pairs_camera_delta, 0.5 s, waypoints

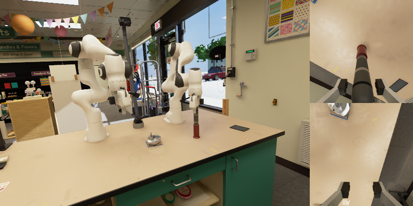R -171 40 810, 11 97 20, 50 12 -85, 42. L 281 51 1076, 7 98 19, 44 -20 87, 50. Camera 1227, -7 -98 -18

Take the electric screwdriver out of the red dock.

R: position x=+0 y=+0 z=+0 rotation rx=+0.1 ry=+0.6 rz=+0.8 | L: position x=+0 y=+2 z=+0 rotation rx=-0.2 ry=+0.3 rz=-0.4 grip=-40
